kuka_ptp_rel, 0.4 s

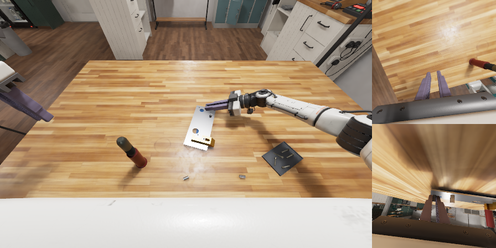R joints 64 38 -91 58 -26 45 -97, 604 -120 31, 26 83 -49, -96 29 0, 12. L joints 69 80 -49 106 92 -111 17, 381 442 232, 0 0 -100, -14 -99 0, 20. Torso joints 332. Base. Head 0 55. Camera 142 0 530, 57 0 -82, 0 -100 0

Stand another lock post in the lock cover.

R: PTP_REL {A1 0.02, A2 -0.12, A3 -0.01, A4 -0.11, A5 -0.01, A6 0.01, A7 0.03}
R: GRIP(26.5)
